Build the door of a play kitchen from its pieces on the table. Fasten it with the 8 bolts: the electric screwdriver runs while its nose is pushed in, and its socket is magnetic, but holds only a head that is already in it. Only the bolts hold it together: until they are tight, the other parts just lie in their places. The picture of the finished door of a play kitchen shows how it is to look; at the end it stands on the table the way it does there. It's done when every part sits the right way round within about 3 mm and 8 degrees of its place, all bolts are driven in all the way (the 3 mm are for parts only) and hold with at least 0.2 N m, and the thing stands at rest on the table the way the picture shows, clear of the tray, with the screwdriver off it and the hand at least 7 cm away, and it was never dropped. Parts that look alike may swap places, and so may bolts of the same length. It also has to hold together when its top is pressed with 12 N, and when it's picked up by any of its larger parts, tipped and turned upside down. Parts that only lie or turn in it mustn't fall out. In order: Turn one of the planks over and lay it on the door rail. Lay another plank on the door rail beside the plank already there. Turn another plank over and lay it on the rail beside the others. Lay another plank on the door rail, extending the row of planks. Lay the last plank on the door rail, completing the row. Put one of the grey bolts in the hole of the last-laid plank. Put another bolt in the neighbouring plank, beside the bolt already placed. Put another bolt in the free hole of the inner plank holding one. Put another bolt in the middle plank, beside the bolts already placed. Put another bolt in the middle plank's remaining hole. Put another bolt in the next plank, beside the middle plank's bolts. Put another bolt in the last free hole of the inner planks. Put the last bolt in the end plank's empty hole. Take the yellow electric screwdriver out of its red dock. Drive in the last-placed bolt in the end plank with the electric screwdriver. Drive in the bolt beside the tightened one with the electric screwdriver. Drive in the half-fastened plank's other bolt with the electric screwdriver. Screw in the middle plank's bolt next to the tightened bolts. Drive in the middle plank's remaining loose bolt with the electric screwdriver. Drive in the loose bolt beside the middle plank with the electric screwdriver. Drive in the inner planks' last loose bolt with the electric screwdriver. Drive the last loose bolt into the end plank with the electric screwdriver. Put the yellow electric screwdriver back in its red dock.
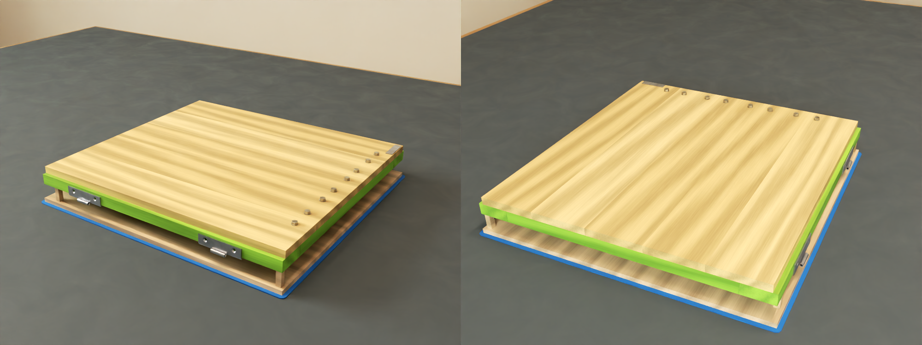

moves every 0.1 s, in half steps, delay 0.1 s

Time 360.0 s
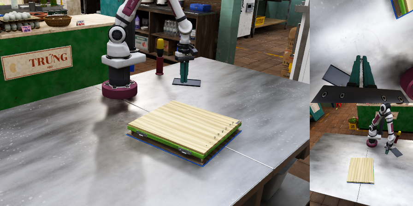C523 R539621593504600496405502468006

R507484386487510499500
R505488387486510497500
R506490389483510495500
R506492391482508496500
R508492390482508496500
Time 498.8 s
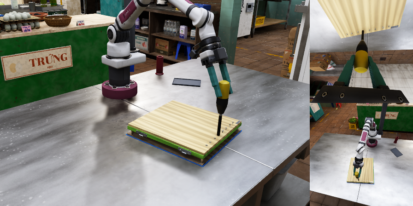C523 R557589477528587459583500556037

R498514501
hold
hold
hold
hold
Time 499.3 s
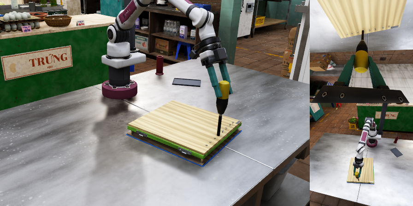C523 R557589477528587459583499556037

R500514500
hold
hold
hold
hold
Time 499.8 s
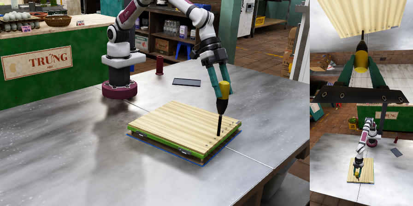C523 R557590477528587459583500556037

hold
hold
hold
hold
hold
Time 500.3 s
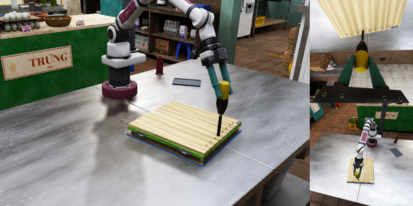C523 R557590477528587459583500556037

hold
hold
hold
R498502501
R498486501
R500478504
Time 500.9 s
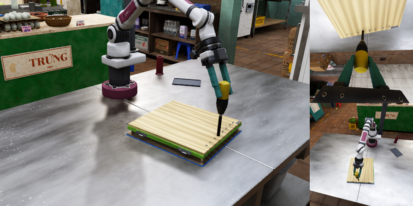C523 R557589477528587459583500556037

R503476509
R513482519
R520492525
R521496527
R517498522
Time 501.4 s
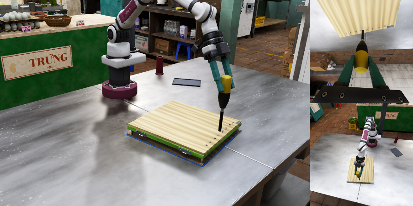C523 R560585481528587459583500556037

R509498512
hold
R501498502
hold
hold
hold
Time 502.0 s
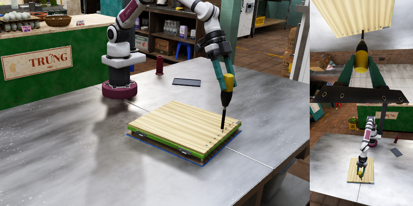C523 R562585484528587459583500556037

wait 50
R504500499
hold
hold
hold
hold
hold
hold
hold
hold
hold
hold
hold
hold
hold
hold
hold
R502498499
R502500499
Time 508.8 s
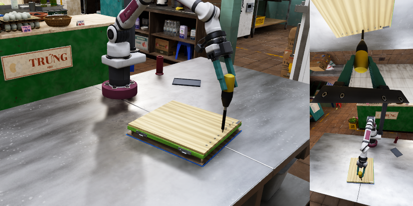C523 R562586483528587459583500556037

R501504502
R501506502
R500504500
R500506500
hold
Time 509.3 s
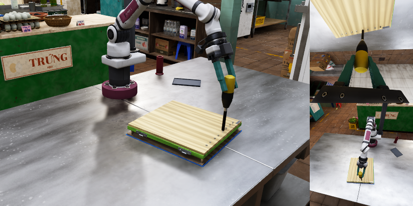C523 R563587483528587459583500556037

R500502500
hold
hold
hold
hold
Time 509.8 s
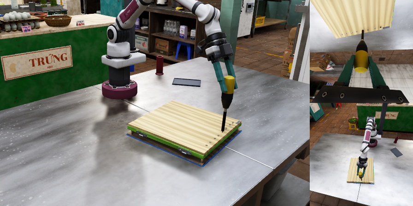C523 R563587483528587459583500556037

hold
hold
hold
hold
hold
hold
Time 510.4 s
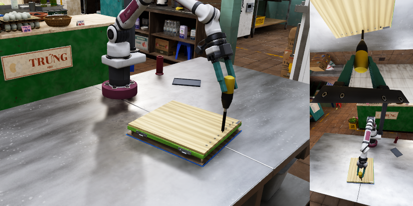C523 R563587483528587459583500556037

hold
R500504500
R500506500
R500508500
R500508500
R500508500
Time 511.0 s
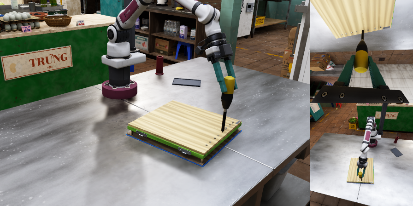C523 R563588483528587459583500556037

R500510500
hold
R500510500
hold
R500510500
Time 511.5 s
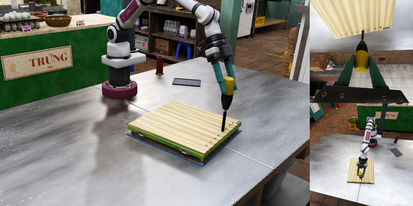C523 R563588483528587459583500556037

hold
R502512499
hold
hold
R499512498
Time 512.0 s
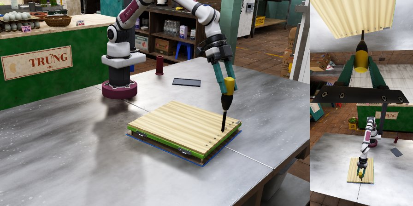C523 R563588483527587459583500556037

hold
hold
R500510500
hold
hold
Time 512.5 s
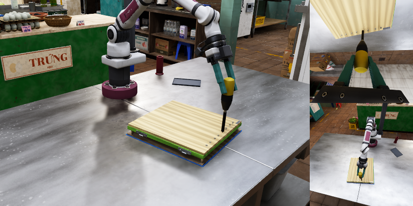C523 R563589483528587459583500556037

R502510499
hold
R500510500
hold
hold
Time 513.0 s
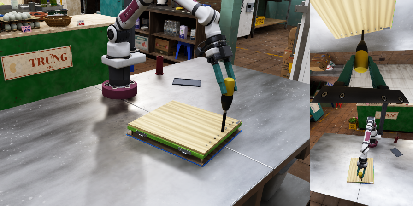C523 R563589483528587459583500556037

R500510500
hold
R502510499
hold
R500510500
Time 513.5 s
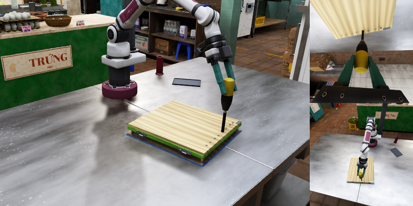C523 R563589483528587459583500556037

hold
R500510500
hold
R500512500
hold
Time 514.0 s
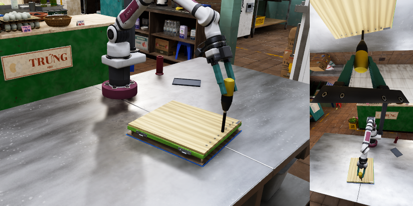C523 R563589483528587459583500556037

hold
hold
hold
hold
R500512500
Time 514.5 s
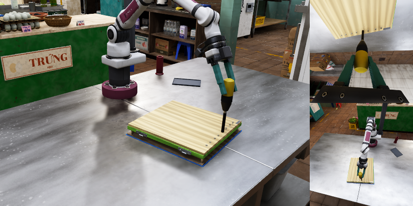C523 R563589483528587459583500556037

hold
hold
hold
hold
hold
